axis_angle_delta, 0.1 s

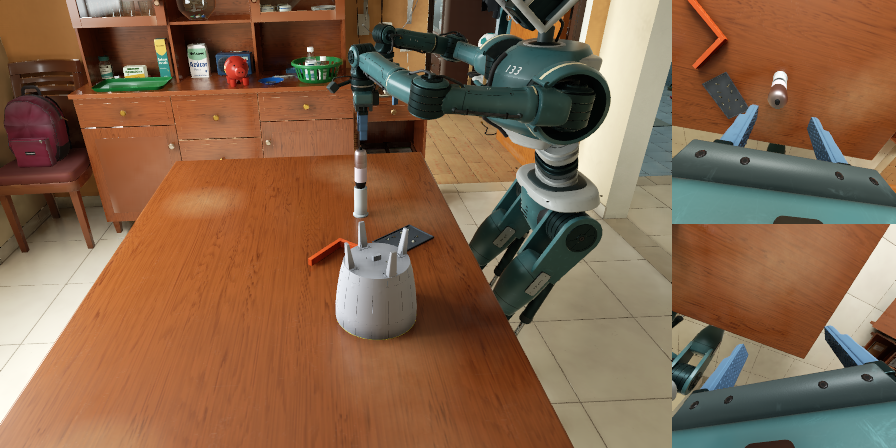R 386 -411 267, 0 0 -100, 60 -80 0, 108. L 485 -70 263, 0 -1 -100, 0 -100 1, 70. Base. Camera 595 1305 716, -2 -88 -48, -100 3 -3

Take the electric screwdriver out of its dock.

right rotation: -0.94 0.07 -0.34 0.1
left position: 0.2 0.4 -0.8; gripper: 5.6
